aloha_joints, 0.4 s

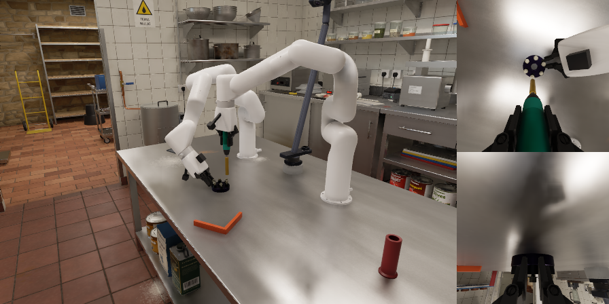R joints 2 32 17 115 38 57 43, 455 -66 35, -42 54 -73, -79 -61 0, 16. L joints 25 2 23 115 -1 63 66, 379 -28 224, 0 0 -100, 30 -95 0, 33. Camera 1022 1076 584, -48 -82 -31, -86 51 -2
[0.440, 0.041, 0.407, 2.009, -0.014, 1.095, 1.157, 0.37, 0.031, 0.557, 0.304, 2.007, 0.656, 0.997, 0.752, 0.18]

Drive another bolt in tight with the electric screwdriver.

[0.435, 0.053, 0.400, 2.019, -0.020, 1.075, 1.198, 0.00, 0.031, 0.557, 0.303, 2.007, 0.656, 0.997, 0.752, 0.00]
